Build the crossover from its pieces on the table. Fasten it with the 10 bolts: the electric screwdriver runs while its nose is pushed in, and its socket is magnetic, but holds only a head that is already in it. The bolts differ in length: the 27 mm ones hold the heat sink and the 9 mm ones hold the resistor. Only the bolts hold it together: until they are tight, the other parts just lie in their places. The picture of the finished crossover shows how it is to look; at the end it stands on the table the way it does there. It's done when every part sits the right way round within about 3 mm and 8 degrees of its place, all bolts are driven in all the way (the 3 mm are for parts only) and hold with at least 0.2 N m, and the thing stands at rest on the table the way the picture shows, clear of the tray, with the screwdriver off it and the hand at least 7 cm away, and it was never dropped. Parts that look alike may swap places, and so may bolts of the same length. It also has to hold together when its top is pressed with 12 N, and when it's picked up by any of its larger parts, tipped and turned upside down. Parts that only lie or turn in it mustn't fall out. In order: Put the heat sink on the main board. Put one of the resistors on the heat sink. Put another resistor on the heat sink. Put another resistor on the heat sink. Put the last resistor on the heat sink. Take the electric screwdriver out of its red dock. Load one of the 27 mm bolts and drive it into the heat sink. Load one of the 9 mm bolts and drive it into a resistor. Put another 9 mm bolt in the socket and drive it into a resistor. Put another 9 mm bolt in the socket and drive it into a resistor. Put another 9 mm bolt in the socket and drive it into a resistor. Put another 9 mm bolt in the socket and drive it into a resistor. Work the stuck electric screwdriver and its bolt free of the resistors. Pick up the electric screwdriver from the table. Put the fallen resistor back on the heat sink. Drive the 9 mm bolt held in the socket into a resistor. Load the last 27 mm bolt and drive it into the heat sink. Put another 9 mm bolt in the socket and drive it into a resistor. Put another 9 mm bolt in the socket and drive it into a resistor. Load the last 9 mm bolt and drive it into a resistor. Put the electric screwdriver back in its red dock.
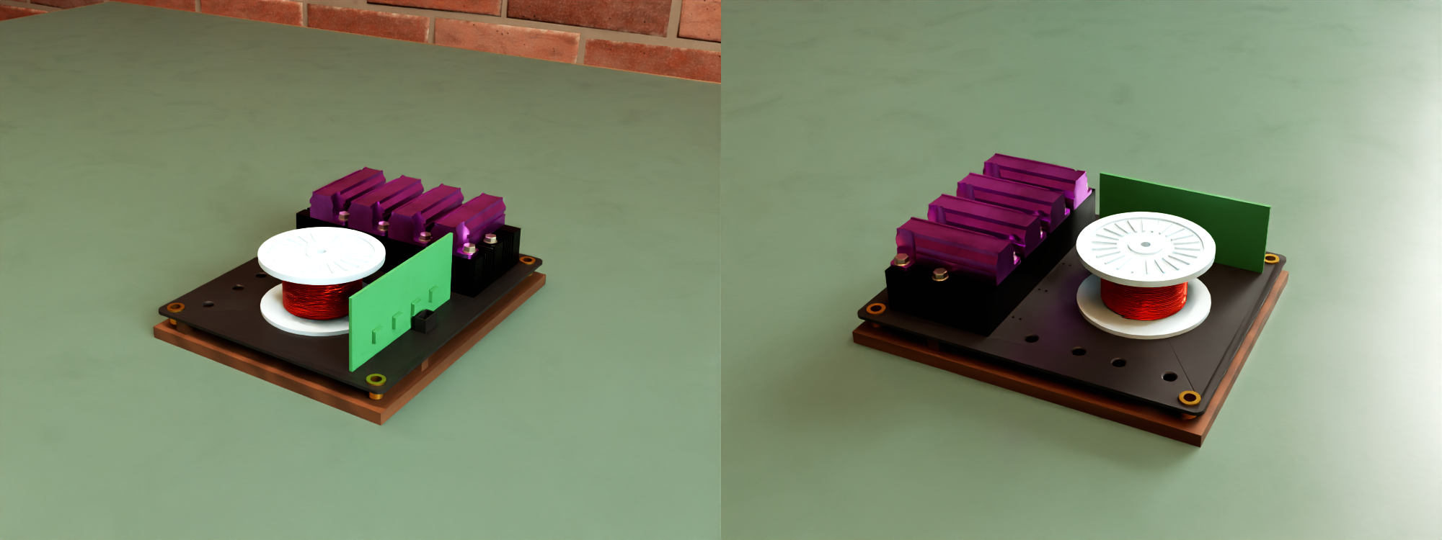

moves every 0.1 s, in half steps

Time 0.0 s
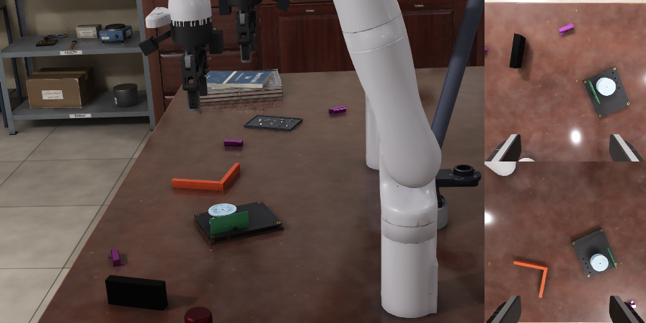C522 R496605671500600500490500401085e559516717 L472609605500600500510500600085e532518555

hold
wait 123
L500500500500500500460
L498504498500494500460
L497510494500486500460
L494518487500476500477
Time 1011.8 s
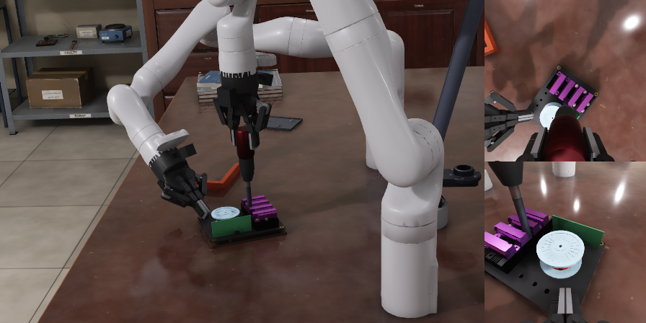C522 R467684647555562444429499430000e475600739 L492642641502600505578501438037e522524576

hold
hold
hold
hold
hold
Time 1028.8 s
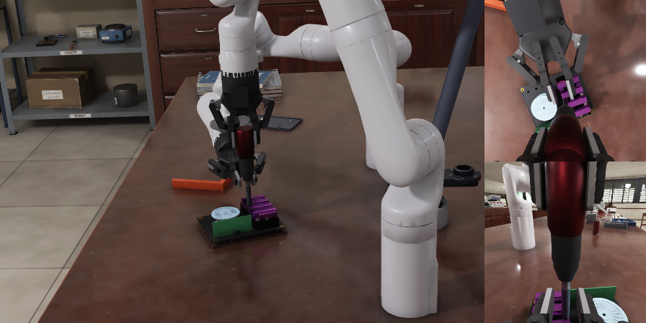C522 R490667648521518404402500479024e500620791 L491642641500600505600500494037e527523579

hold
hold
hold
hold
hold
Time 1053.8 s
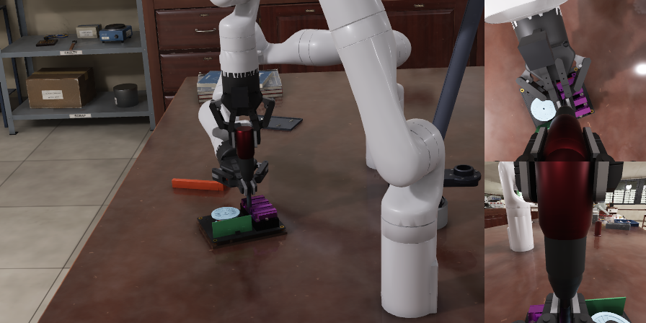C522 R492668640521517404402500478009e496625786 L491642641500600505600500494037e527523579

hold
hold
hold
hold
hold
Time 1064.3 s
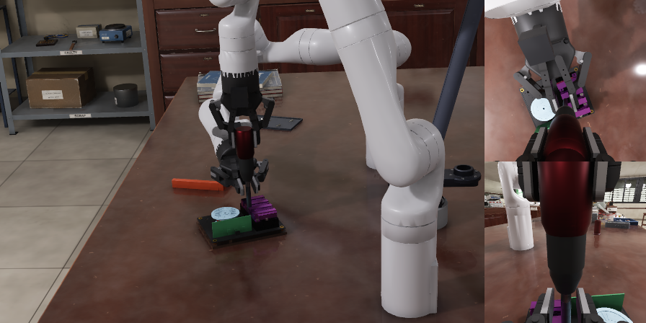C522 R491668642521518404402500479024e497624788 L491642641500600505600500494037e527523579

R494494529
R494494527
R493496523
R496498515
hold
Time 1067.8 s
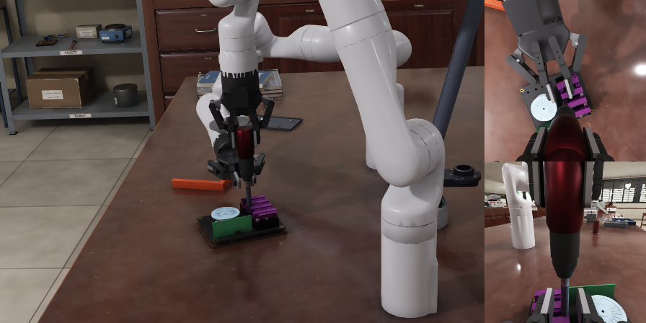C522 R490667648521518404402500479024e500621791 L491642641501600505600500494037e527523579

hold
hold
hold
hold
hold
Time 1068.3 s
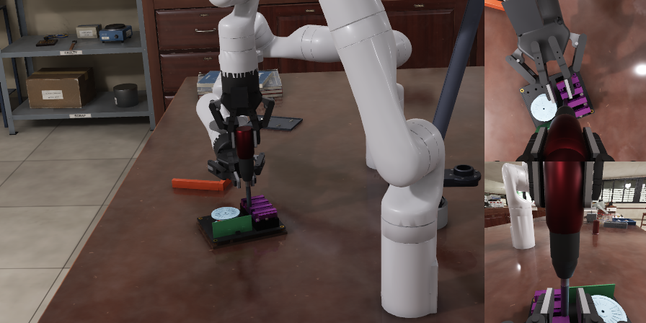C522 R490667648521518404402500479024e500621791 L491642641500600505600500494037e527523579

hold
hold
hold
hold
hold
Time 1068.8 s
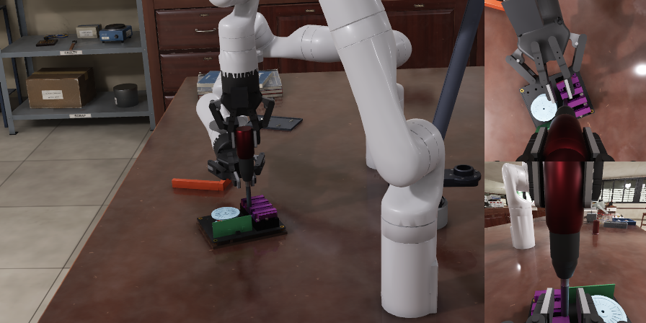C522 R490667648521518404402500479024e500621791 L491642641500600505600500494037e527523579

hold
hold
hold
hold
hold
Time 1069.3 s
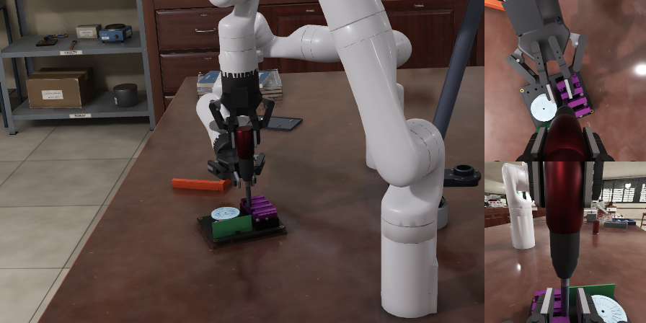C522 R490667648521518404402500479024e500621791 L491642641500600505600500494037e527523579

hold
hold
hold
hold
hold
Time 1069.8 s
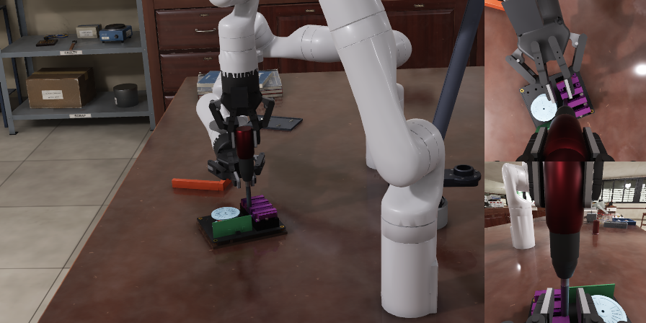C522 R490667648521518404402500479024e500621791 L491642641500600505600500494037e527523579

hold
hold
hold
hold
hold
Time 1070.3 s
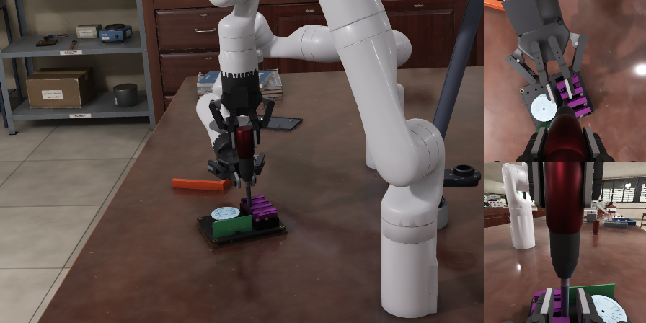C522 R490667648521518404402500479024e500621791 L491642641500600505600500494037e527523579

hold
hold
hold
hold
hold
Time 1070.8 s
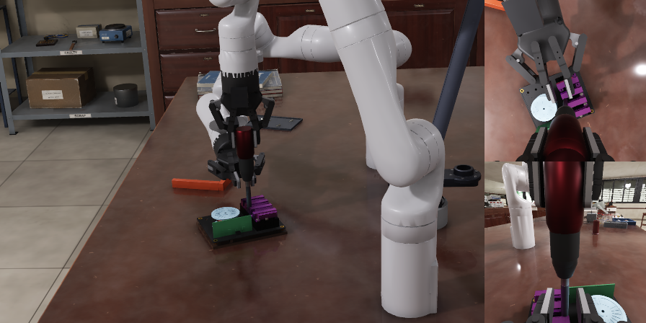C522 R490667648521518404402500479024e500621791 L491642641500600505600500494037e527523579

hold
hold
hold
hold
hold
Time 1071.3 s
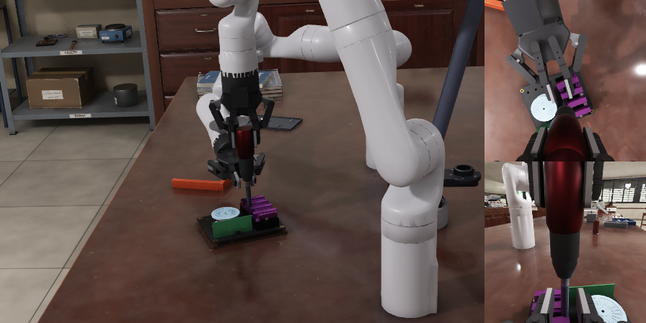C522 R490667648521518404402500479024e500621791 L491642641500600505600500494037e527523579

hold
hold
hold
hold
hold
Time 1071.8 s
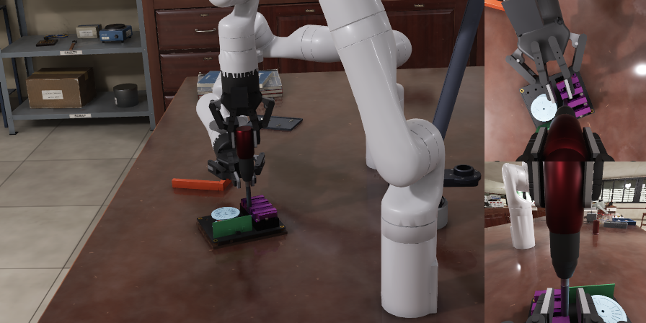C522 R490667648521518404402500479024e500621791 L491642641500600505600500494037e527523579

hold
hold
hold
hold
hold
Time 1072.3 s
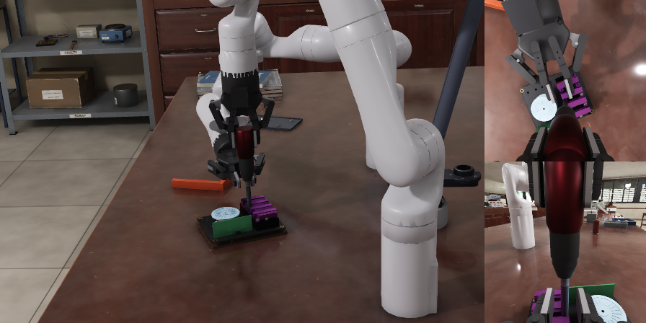C522 R490667648521518404402500479024e500621791 L491642641500600505600500494037e527523579

hold
hold
hold
hold
hold
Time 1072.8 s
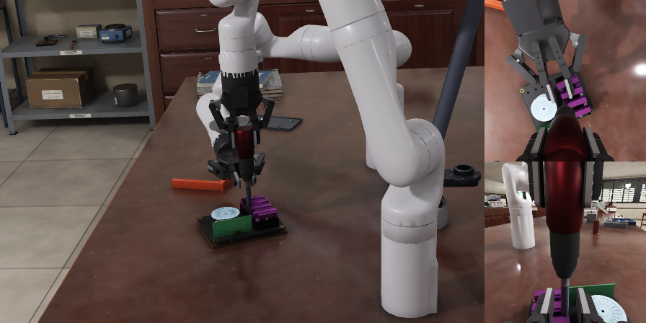C522 R490667648521518404402500479024e500621791 L491642641500600505600500494037e527523579

hold
hold
hold
hold
hold
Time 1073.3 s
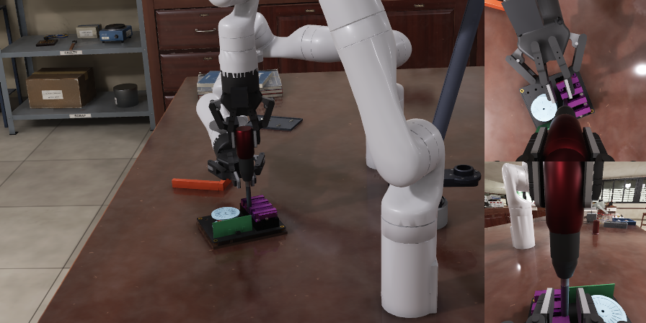C522 R490667648521518404402500479024e500621791 L491642641500600505600500494037e527523579

hold
hold
hold
hold
hold
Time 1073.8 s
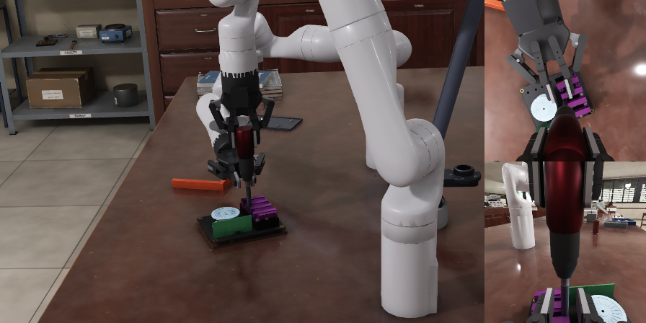C522 R490667648521518404402500479024e500621791 L491642641500600505600500494037e527523579

hold
hold
hold
hold
hold
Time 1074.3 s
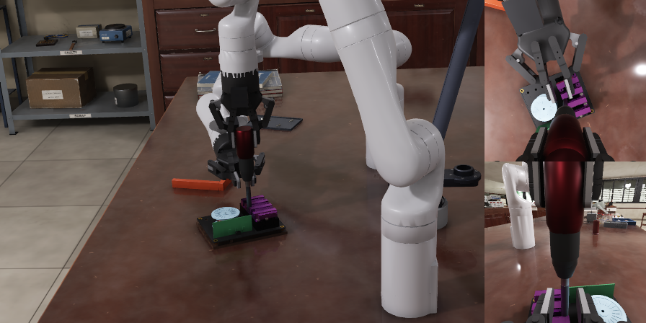C522 R490667648521518404402500479024e500621791 L491642641500600505600500494037e527523579

hold
hold
hold
hold
hold
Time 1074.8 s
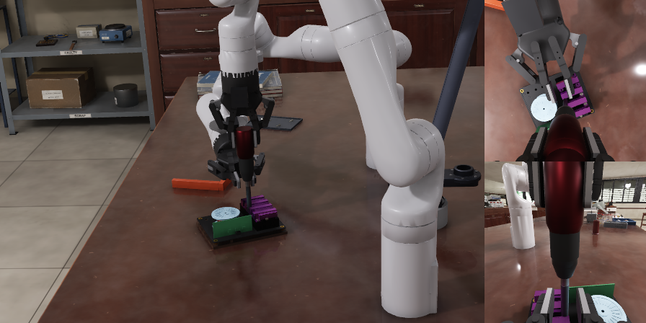C522 R490667648521518404402500479024e500621791 L491642641500600505600500494037e527523579

hold
hold
hold
hold
hold
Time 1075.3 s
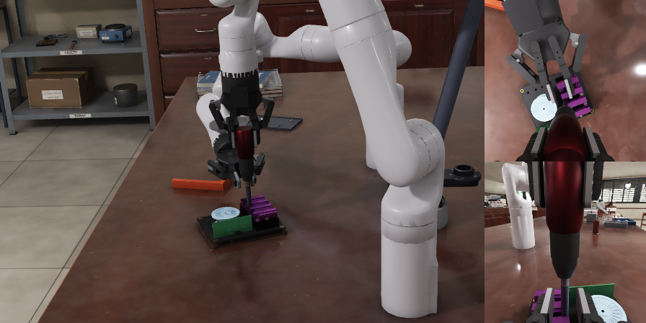C522 R490667648521518404402500479024e500621791 L491642641500600505600500494037e527523579

hold
hold
hold
hold
hold
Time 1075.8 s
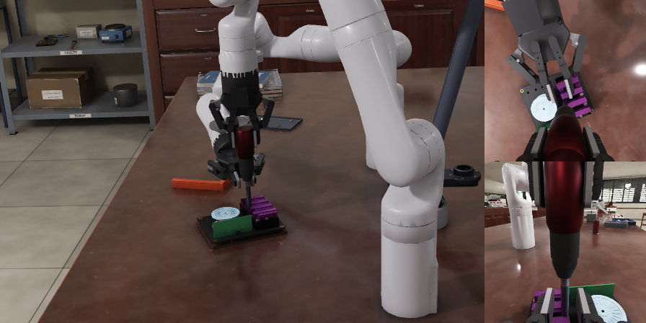C522 R490667648521518404402500479024e500621791 L491642641500600505600500494037e527523579

hold
hold
hold
hold
hold
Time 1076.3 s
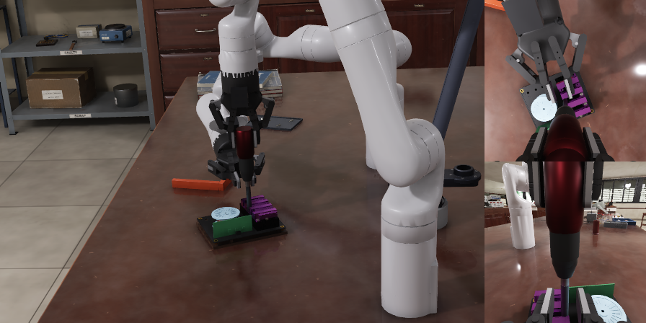C522 R490667648521518404402500479024e500621791 L491642641500600505600500494037e527523579

hold
hold
hold
hold
hold
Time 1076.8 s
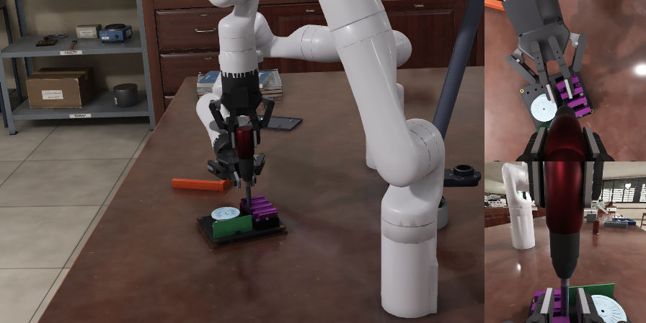C522 R490667648521518404402500479024e500621791 L491642641500600505600500494037e527523579

hold
hold
hold
hold
hold
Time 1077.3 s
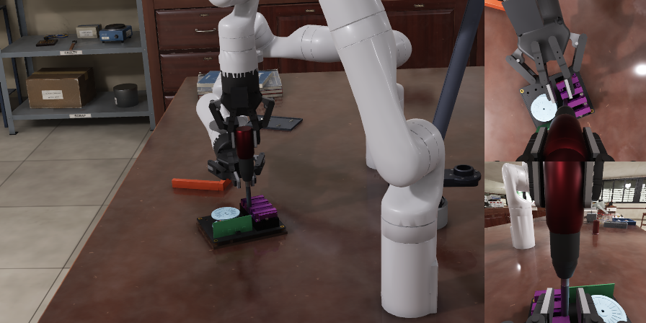C522 R490667648521518404402500479024e500621791 L491642641500600505600500494037e527523579

hold
hold
R498500500500500500476
R497500505
R489498508
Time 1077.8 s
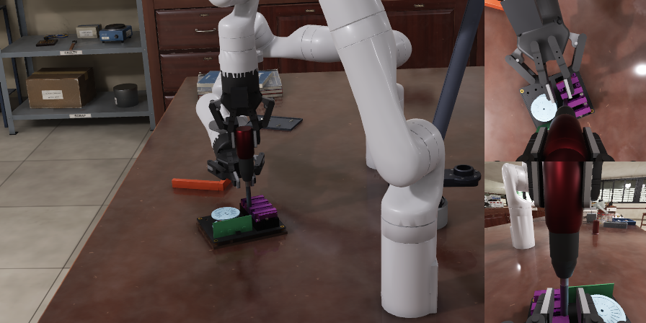C522 R490667648521517404402500479024e500621791 L491642641500600505600500494037e527523579

R482498513502498502500
R474498514505494503500e485466484
R471500510509486505500
R467502507511480506500
R465504499515474508500
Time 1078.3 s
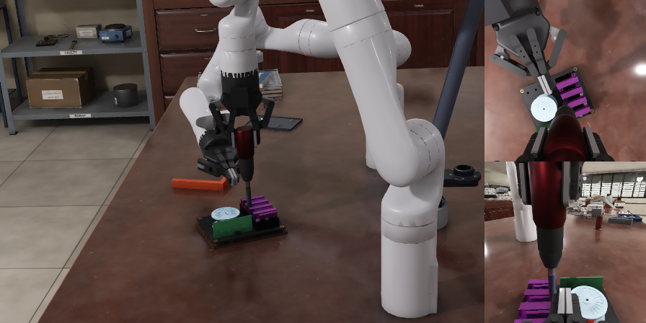C522 R483667651528524407404498471000e496612786 L491642641500600505600500494037e527523579

R463506494520470511500
R462504490520466511500
R460504492520466511500
R462506490520466509500
R462508490520466509500
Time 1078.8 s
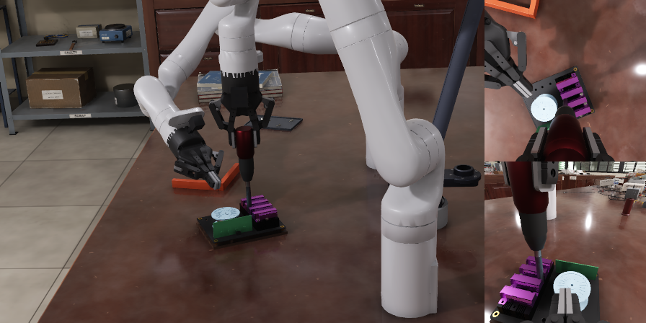C522 R473668650549542423417497445000e482600762 L491642641500600505600500494037e527523579

R464512491517466507500
R468514491513470508500
R478520491511478506500
R487528492509486503500
R493534493504492501500
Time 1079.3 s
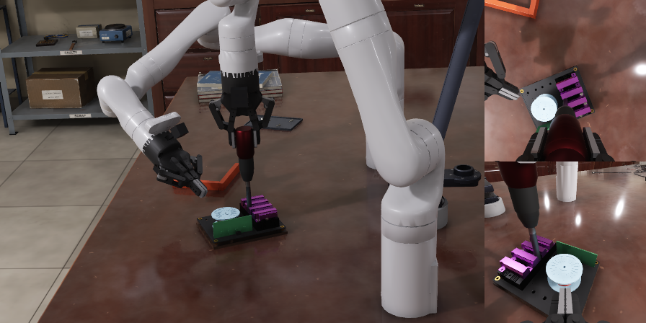C522 R466672648561552440430499428000e475602740 L491642641500600505600500494037e527523579

R499538494
R499536492
R497532494
R499528496
R504526497
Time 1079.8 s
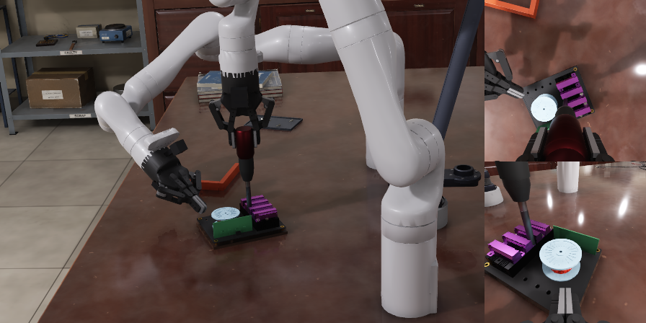C522 R465681647562553442432500427000e473609736 L491642641500600505600500494037e527523579

R502520498
R500514500
R500512500
R500514500
R500516500
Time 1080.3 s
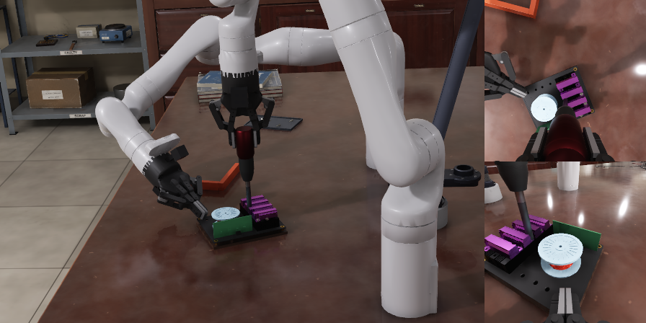C522 R465684647562552442432499426000e473611736 L491642641500600505600500494037e527523579

R500518500
hold
hold
hold
hold
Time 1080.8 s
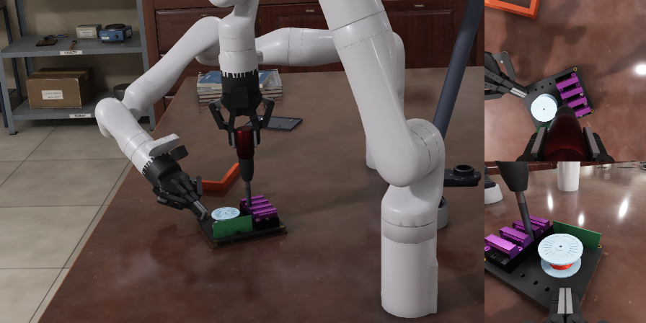C522 R465684647563552442432499426000e473611736 L491642641500600505600500494037e527523579

hold
hold
hold
hold
hold
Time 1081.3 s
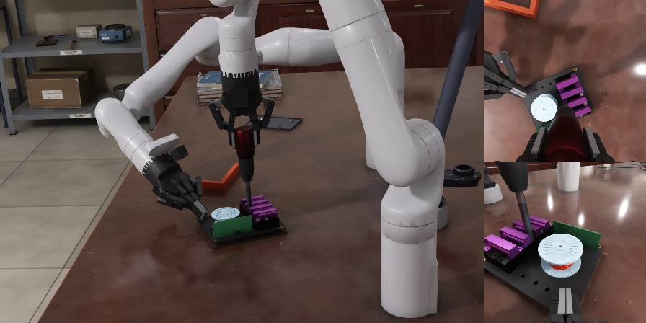C522 R465684647563552442432499426000e473611736 L491642641500600505600500494037e527523579

L500496500500502500500
L500496500500504500500
L500496500500510500500
L500496500502514498500
L500496500502516498500
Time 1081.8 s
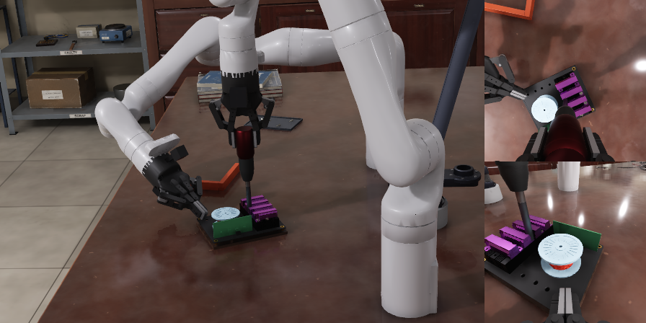C522 R465684647563552442432499426000e473611736 L491642641501600505599500489037e526523579

L500496500500518500500
L502496502500520500500
L500494500502520498500
L500494500502518498500
L500494500502514498500
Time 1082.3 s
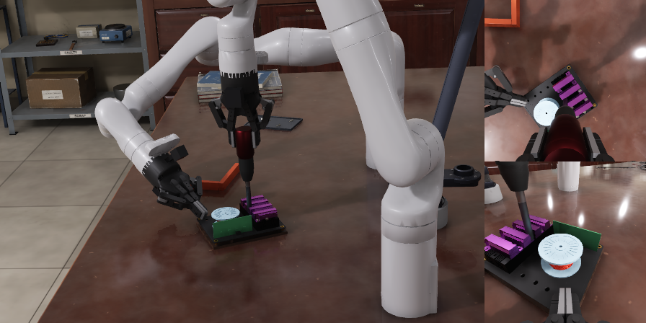C522 R465684647563552442432499426000e473611736 L491642641502600505596500471037e525523578

L502496502500510498500
L502496502502508498500
L502496500502504498500
hold
hold
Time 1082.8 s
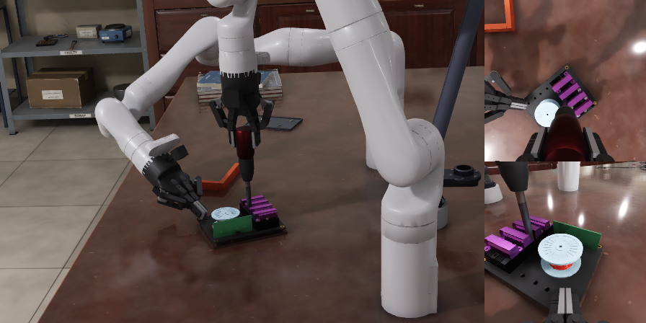C522 R465684647563552442432499426000e473611736 L491642641502600505594500466037e525523578

hold
hold
hold
hold
hold
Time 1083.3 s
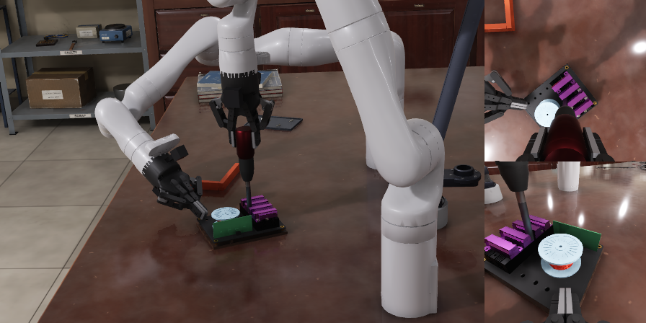C522 R465684647563552442432499426000e473611736 L491642641502600505594500466037e525523578

L500494502
hold
hold
hold
hold
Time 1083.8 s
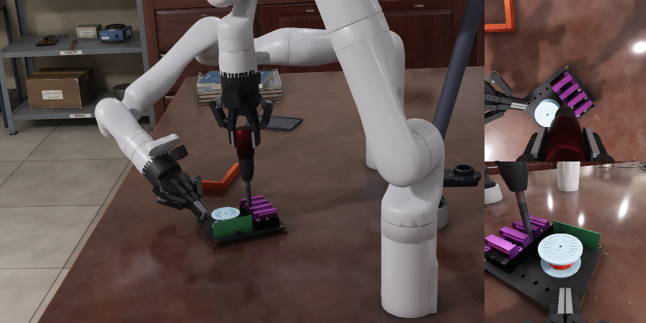C522 R465684647563552442432499426000e473611736 L491642641502600505594500466037e525523578

hold
hold
hold
hold
hold
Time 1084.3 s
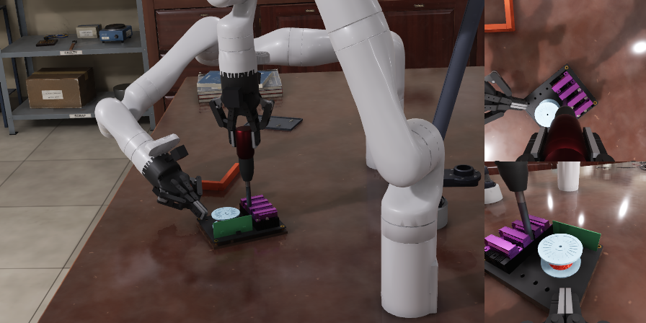C522 R465684647563552442432499426000e473611736 L491642641502600505594500466037e525523578

hold
hold
hold
hold
hold
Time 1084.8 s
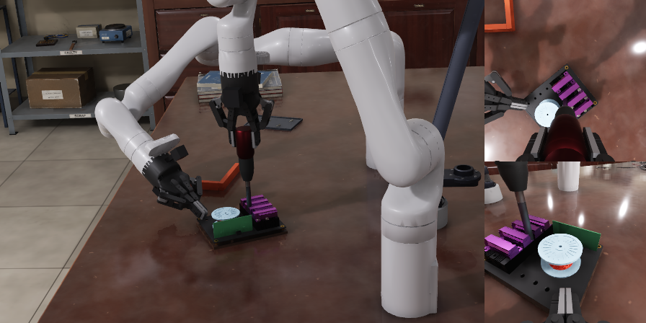C522 R465684647563552442432499426000e473611736 L491642641502600505594500466037e525523578

hold
hold
hold
hold
hold
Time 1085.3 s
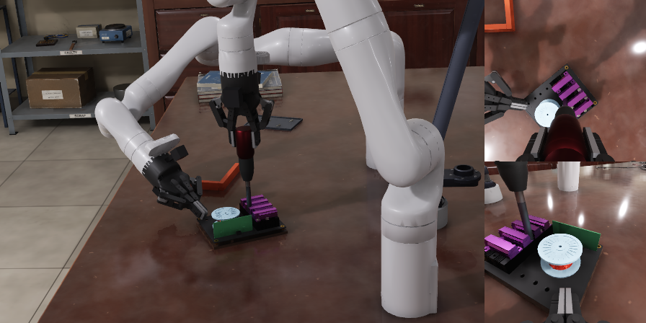C522 R465684647563552442432499426000e473611736 L491642641502600505594500466037e525523578

hold
hold
hold
hold
hold
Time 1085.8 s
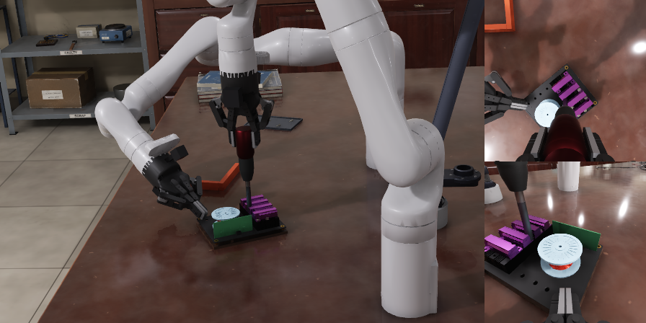C522 R465684647563552442432499426000e473611736 L491642641502600505594500466037e525523578

hold
hold
hold
hold
hold
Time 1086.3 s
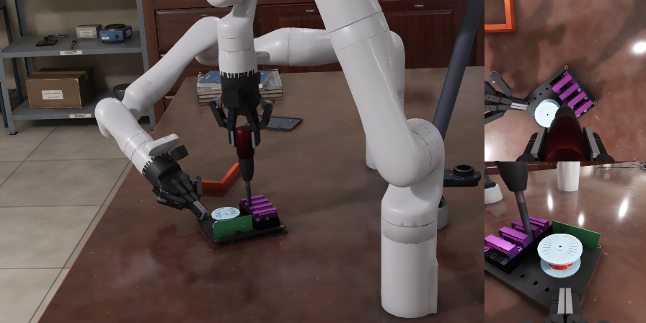C522 R465684647563552442432499426000e473611736 L491642641502600505594500466037e525523578

hold
hold
hold
hold
hold
